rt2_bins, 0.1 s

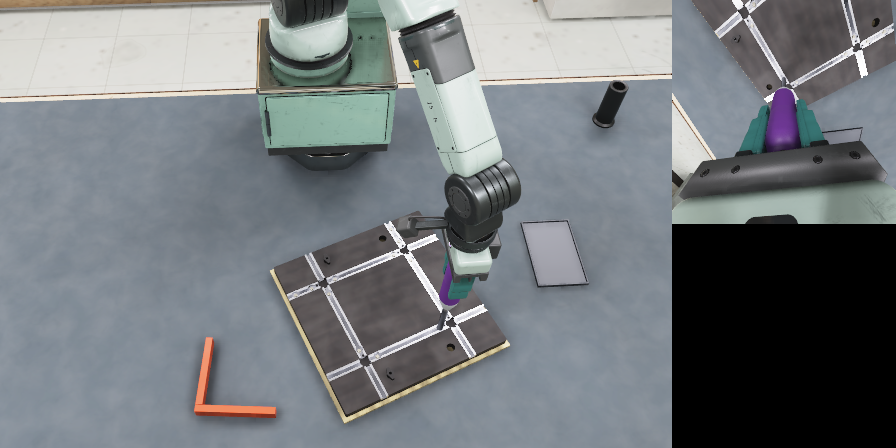R 480 182 184, 0 -1 -100, -100 -4 0, 34. Camera 1001 -31 1071, -58 3 -81, 5 100 0

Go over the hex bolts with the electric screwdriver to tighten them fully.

0 128 128 127 128 128 128 189
